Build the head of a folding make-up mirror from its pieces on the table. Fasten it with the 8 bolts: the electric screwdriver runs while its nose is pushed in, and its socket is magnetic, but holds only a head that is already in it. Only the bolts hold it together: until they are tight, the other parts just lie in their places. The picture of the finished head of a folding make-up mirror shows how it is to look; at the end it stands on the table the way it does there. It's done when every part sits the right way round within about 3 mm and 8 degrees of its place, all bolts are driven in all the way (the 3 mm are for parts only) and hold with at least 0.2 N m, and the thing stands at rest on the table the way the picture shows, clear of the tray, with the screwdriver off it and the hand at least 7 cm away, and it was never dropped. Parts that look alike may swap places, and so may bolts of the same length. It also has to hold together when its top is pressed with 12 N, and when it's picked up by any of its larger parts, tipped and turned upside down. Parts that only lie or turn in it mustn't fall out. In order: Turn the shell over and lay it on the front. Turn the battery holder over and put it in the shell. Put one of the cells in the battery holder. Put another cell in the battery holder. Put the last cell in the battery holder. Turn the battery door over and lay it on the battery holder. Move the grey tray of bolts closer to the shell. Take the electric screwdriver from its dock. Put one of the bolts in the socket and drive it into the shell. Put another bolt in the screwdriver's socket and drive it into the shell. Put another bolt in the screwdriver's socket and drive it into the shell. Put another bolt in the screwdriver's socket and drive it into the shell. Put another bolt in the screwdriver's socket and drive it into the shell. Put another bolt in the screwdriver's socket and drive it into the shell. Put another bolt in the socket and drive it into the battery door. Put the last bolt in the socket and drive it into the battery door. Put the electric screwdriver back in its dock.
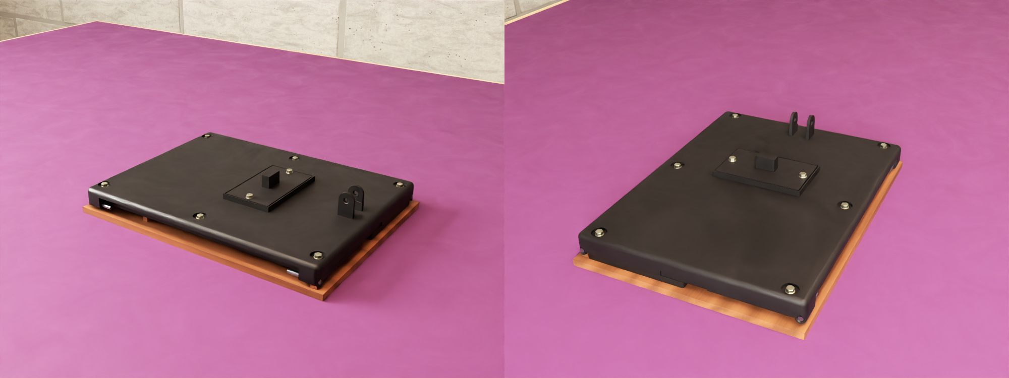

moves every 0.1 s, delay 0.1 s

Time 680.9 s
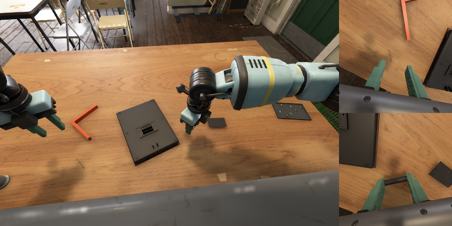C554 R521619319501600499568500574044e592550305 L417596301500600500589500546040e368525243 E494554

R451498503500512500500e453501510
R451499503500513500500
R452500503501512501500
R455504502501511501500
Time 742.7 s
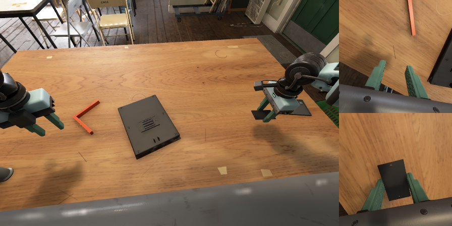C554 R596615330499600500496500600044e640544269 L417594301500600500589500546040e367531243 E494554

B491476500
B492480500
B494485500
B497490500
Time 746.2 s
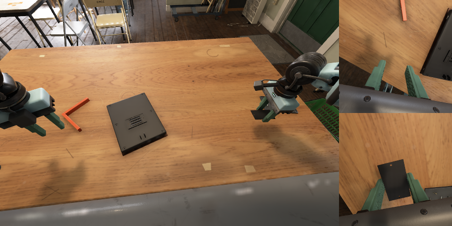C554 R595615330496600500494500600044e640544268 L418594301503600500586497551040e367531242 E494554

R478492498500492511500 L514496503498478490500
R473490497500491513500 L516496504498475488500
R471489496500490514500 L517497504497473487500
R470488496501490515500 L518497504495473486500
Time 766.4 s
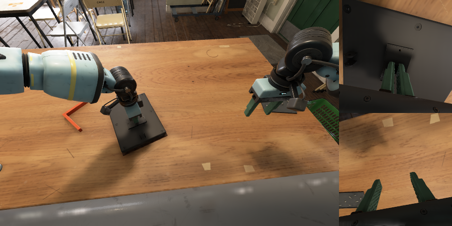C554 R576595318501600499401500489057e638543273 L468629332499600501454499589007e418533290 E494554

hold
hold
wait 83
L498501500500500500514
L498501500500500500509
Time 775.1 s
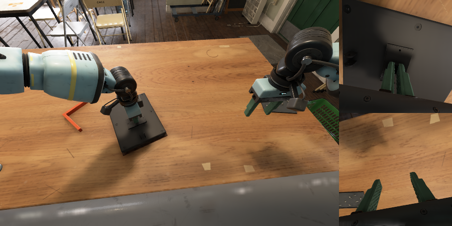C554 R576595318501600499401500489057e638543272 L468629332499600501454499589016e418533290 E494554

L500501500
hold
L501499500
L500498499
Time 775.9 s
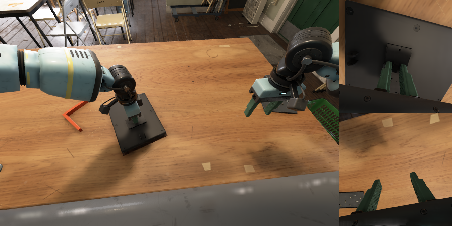C554 R576595318501600499401500489057e638543272 L468625332500600501454499589016e417531290 E494554

L488480492
L481478488e480480489
L473479483
L466480479e460492478
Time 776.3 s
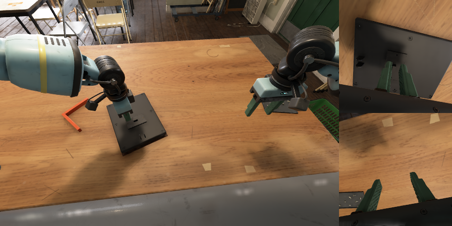C554 R576594317501600499401500489057e638542272 L462615327499600501454499589016e411523286 E494554

L462478479500500500524
L460483477499500500500
L460483477e460501467
Re500501500 L461481477
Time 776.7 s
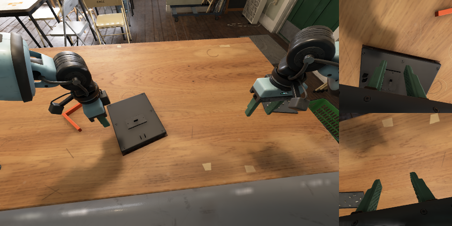C554 R576593317500600499401500489057e638542272 L443605316500600501454499589040e389519270 E494554

L461481476499500500500e464501462
L461479478
L462487476e469512460
L467484480
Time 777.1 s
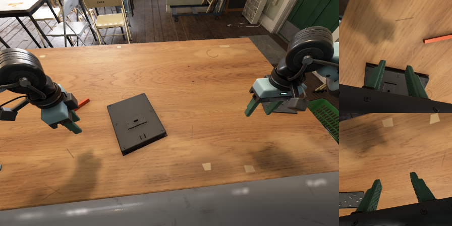C554 R576595318501600499401500489057e638543272 L426599306500600501454500589040e374522253 E494554

L473487485
L482491490
L490495494499500500500
L496498497
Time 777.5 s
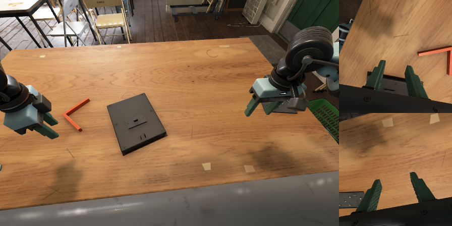C554 R576595318501600499401500489057e638543272 L417595301500600500454500589040e368524243 E494554

hold
L500500500
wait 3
B503502500
B512508500
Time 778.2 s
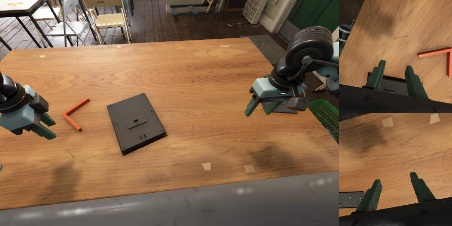C554 R576595318501600499401500489057e638543272 L417594300500600500454500589040e368524242 E494554

B524517500
B535524500
B541528500
B542529500
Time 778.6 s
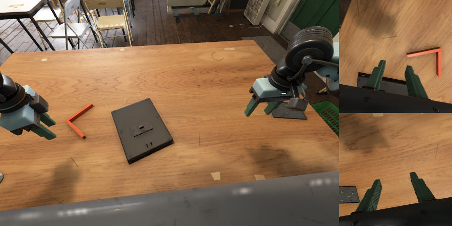C554 R576595318501600499401500489057e638543272 L417595300500600500454500589040e368524242 E494554

B537526500
B529519500
B517511500
hold
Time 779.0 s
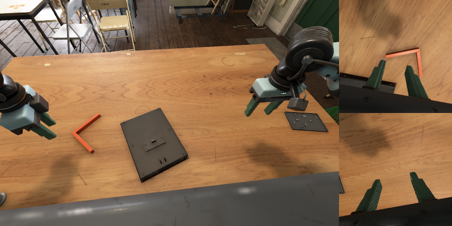C554 R577595317501600499401501489057e639543271 L417595300500600499454501589040e369524242 E494554

hold
hold
hold
hold
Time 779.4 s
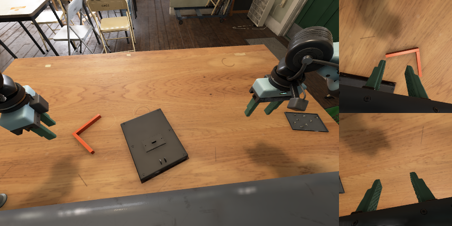C554 R576595318501600499401500489057e638543273 L417594300500600500454500589040e368524243 E494554

hold
hold
hold
hold
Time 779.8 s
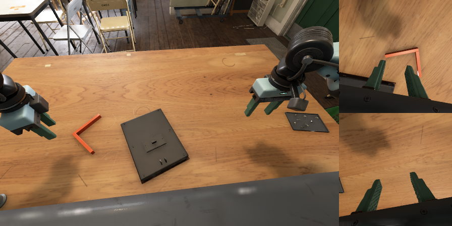C554 R576595318501600499401500489057e638543273 L417594300500600500454500589040e368524243 E494554

hold
hold
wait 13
R501500500500501500500
R506502501500504500500
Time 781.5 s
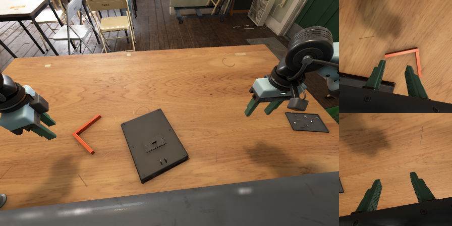C554 R577595318501600499401500490057e638543272 L417594300500600500454500589040e368524242 E494554

R514504503500508500500
R524507506500514500500
R533509507500520500500
R542511508500525500500
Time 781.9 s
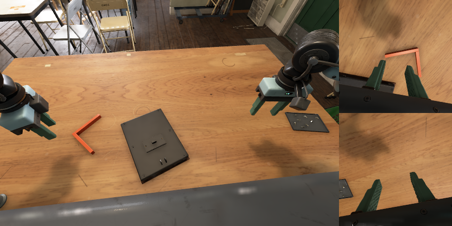C554 R586598320500600499401501511057e641543267 L417594300500600500454500589040e368524242 E494554

R547513510500528500500
R549513510500529500500
R550514510500530500540
R549515511501530499540
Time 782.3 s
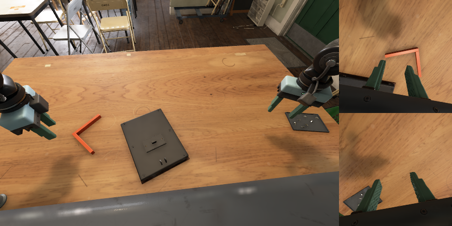C554 R608603324500600498415500553058e646544258 L417594300500600500454500589040e368524242 E494554

R548516511501529499540
R548515512500529500536
R547513513500529500500
R548513512500529499500
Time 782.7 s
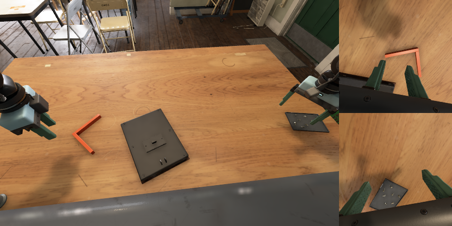C554 R626609329499600498442501581108e647545256 L417594300500600500454500589040e368524242 E494554

R549513511501529499500e498500505
R547514511501529500500
R544515511500527500500
R536519509500523499500
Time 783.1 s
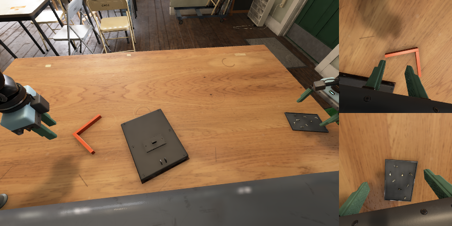C554 R650617335499600499488501599109e645547260 L417595301500600500454500589040e368524243 E494554

R527520507500518499500
R517519504500511499500
R509517501501505500500
R503513500
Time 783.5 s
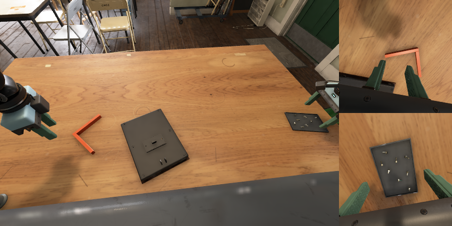C554 R659625337499600499507501600109e642551265 L417595301500600500454500589040e368524243 E494554

R500509500
R499504501500500499500
hold
hold
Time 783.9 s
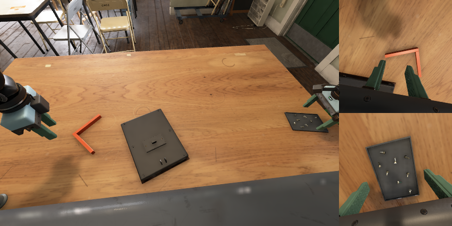C554 R658628337500600499508501600109e642551265 L417595301500600500454500589040e368524243 E494554

hold
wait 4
R500502500
R500506500
R501510500
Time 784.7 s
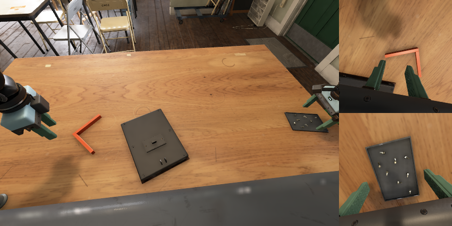C554 R658628337500600499508501600109e642552265 L417595301500600500454500589040e368524243 E494554

R501514500
R501516500
R501514500
R501511500
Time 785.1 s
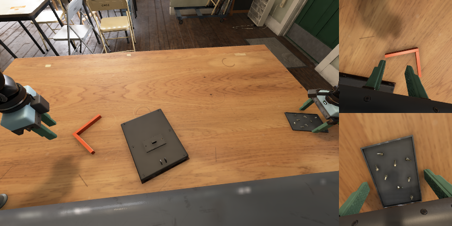C554 R659634337500600499507501600109e640554267 L417595301500600500454500589040e368524243 E494554

R501508500
R500506500
hold
hold
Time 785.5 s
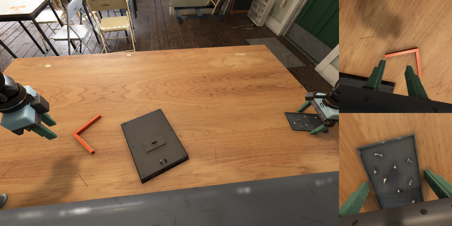C554 R659638337500600499507501600109e639556268 L417595301500600500454500589040e368524243 E494554

R500499500500500500460
R500499500500500500460
R500500500500500500460
R500500500500500500490
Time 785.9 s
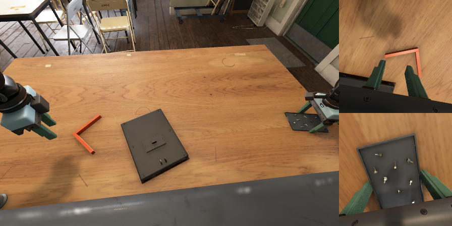C554 R659637337500600499507501600096e639556268 L417595301500600500454500589040e368524243 E494554

R500500500500500500490
R500500500500500500490
hold
hold
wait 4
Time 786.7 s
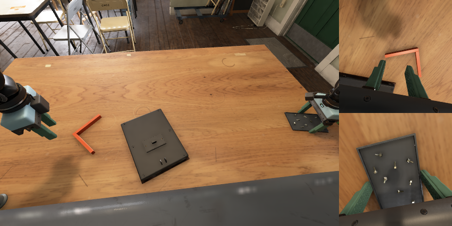C554 R659637337500600499507501600096e639556268 L417595301500600500454500589040e368524243 E494554

hold
hold
hold
hold
hold
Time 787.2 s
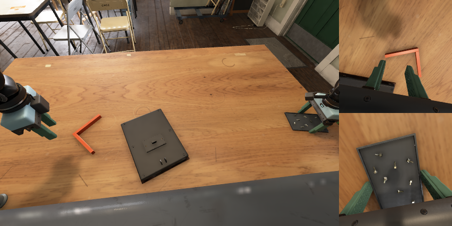C554 R659637337500600499507501600096e639556268 L417595301500600500454500589040e368524243 E494554

R500498501
R500496501
R500492501
R500487500
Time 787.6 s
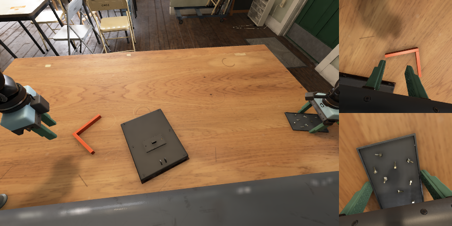C554 R659637336500600499507501600096e639555267 L417595301500600500454500589040e368524242 E494554

R500481499
R500475499
R500471500
R499472501
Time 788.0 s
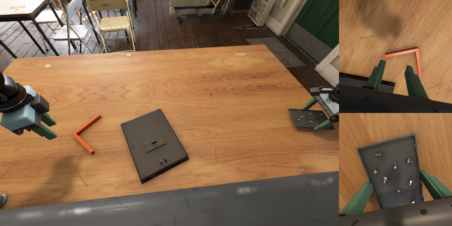C554 R659629336500600499507501600096e641553266 L417595301500600500454500589040e368524243 E494554

R496473500
R492475498
R487478496
R481484495
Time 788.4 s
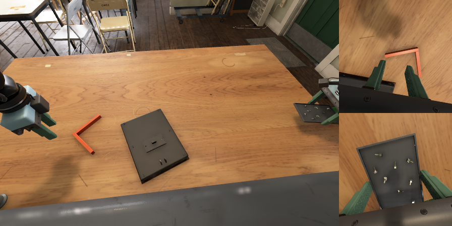C554 R657619336500600499507501600096e643549263 L417595301500600500454500589040e368524243 E494554

R473489494
R468493493
R465496492
R463497492
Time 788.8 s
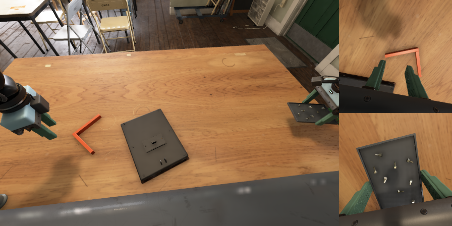C554 R643616333500600499508501600096e646547257 L417595301500600500454500589040e368524243 E494554

R463497493e502496497
R464496493
R464496492
R464496492
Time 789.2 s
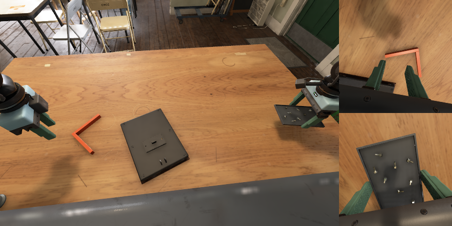C554 R627615329500600499508501600096e646545256 L417594300500600500454500589040e368524242 E494554

R463498492
R462498492
R462498492
R462497492
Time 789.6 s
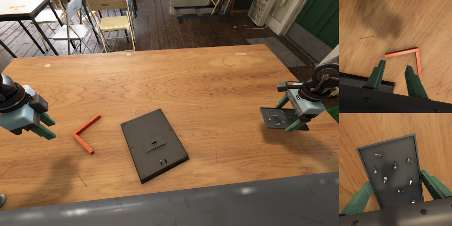C554 R610615325500600499508501600096e645546259 L417594300500600500454500589040e368524242 E494554

R463497493
R464497493e494500512
R465498493
R468499494
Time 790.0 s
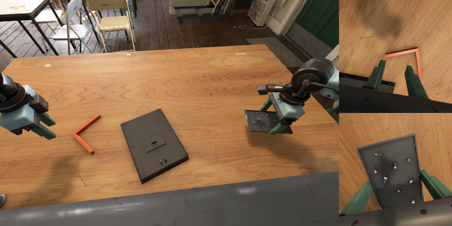C554 R594615323501600499508501600096e642548264 L417594301500600500454500589040e368524242 E494554

R472502493
R475504495
R482509496
R488514497
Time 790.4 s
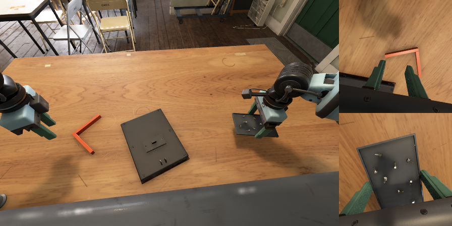C554 R585618320501600499508501600096e640549268 L417595300500600500454500589040e368524242 E494554

R494517498
R498519499
R500519500e498504502
R501516501
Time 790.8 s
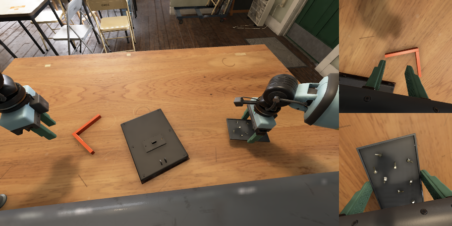C554 R582629320500600499508501600096e638553271 L417594300500600500454500589040e368524242 E494554

R501513500
R501511499
R500507500
R500505499
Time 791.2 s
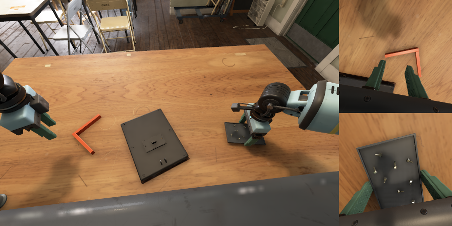C554 R583634320500600499507501600096e637555271 L417595300500600500454500589040e368524242 E494554

R500504499
R500502499
hold
R499498499
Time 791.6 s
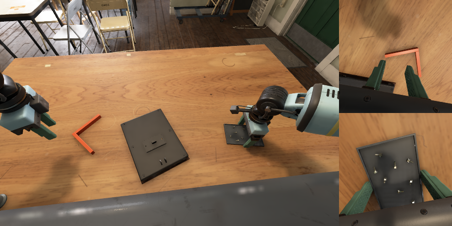C554 R583637320500600499507501600096e637556271 L417595300500600500454500589040e368524242 E494554

R499498500
hold
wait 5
R500500500500500500514
R500500500500500500513
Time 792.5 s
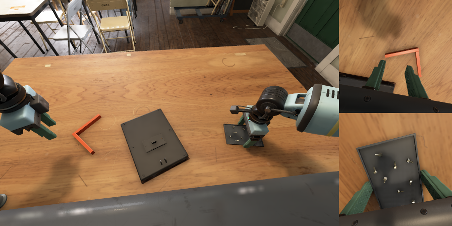C554 R583637320500600499507501600098e637557271 L417595301500600500454500589040e368524243 E494554

hold
hold
hold
R500501499
hold
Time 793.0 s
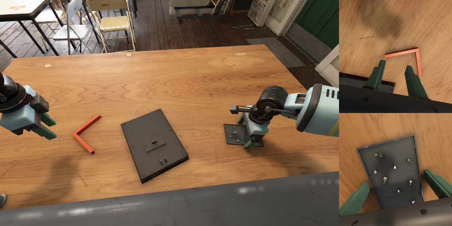C554 R583637320500600499507501600109e637557272 L417595301500600500454500589040e368524243 E494554

hold
R500499500
R500496500
R500491501
R499486501
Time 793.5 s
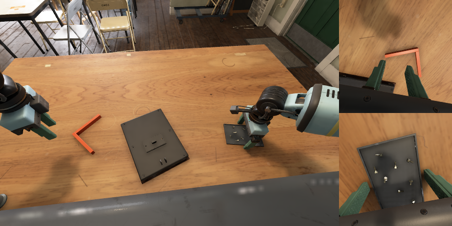C554 R583636320500600499507501600109e637556271 L417595301500600500454500589040e368524243 E494554

R499481500
R499476500
R498472500
R495466500
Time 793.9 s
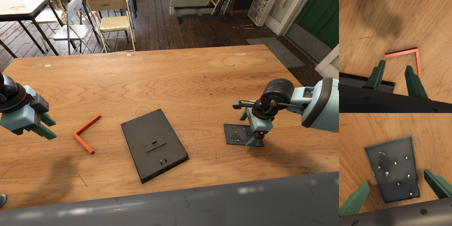C554 R582627320500600499507501600109e638553270 L417595301500600500454500589040e368524243 E494554

R494461499500500500460e502485501
R492456497500500500460
R491455496500500500460
R491459496500500500460
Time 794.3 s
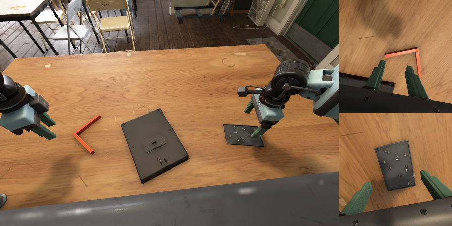C554 R580611319500600500507500600089e639548271 L417594300500600500454500589040e368524242 E494554

R493467497499500500466
R495477499
R496486500
hold
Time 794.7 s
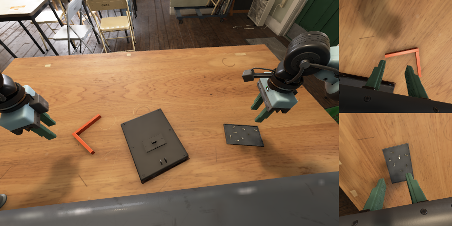C554 R577596318500600499507501600040e638544272 L417594300500600500454500589040e368524243 E494554

hold
R500500500
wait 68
E508500
E524500
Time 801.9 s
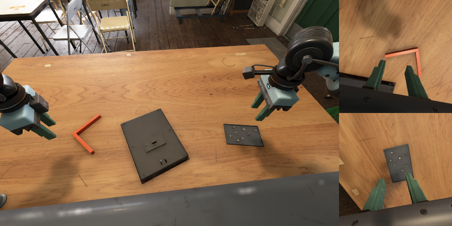C554 R577595317500600499508501600040e638543272 L417594301500600500455500589040e368524243 E494554

E538500
E535499
hold
hold
